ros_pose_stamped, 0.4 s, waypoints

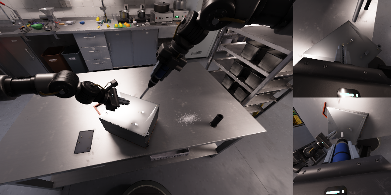R 531 -50 1204, 1 49 -87, 0 -87 -49, 37. L 527 106 1032, 34 -63 -70, -94 -30 -19, 2. Base. Camera 130 -1 1494, 68 0 -73, -1 -100 0
right_pose: {position: {x: 0.5314, y: -0.0497, z: 1.2036}, orientation: {x: -0.968, y: 0.001, z: -0.003, w: 0.252}}
right_gripper: {position: 0.0369}
left_pose: {position: {x: 0.5275, y: 0.1062, z: 1.0316}, orientation: {x: 0.721, y: -0.573, z: 0.358, w: 0.153}}
left_gripper: {position: 0.0018}
base: {forward: 0.0000, left: 0.0000, turn_left: 0.000}

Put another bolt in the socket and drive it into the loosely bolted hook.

right_pose: {position: {x: 0.5342, y: -0.0514, z: 1.2006}, orientation: {x: -0.967, y: 0.002, z: -0.003, w: 0.255}}
right_gripper: {position: 0.0004}
left_pose: {position: {x: 0.5339, y: 0.0598, z: 1.0352}, orientation: {x: 0.723, y: -0.560, z: 0.372, w: 0.160}}
left_gripper: {position: 0.0000}
